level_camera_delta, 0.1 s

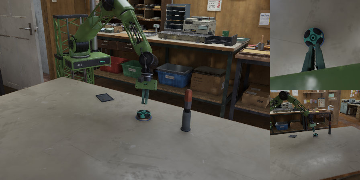R 51 543 1213, -10 90 -42, -98 -1 20, 6. Base. Camera 599, 0 35 94, 100 0 0

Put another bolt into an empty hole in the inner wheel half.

R501505502500500500494 B500500500
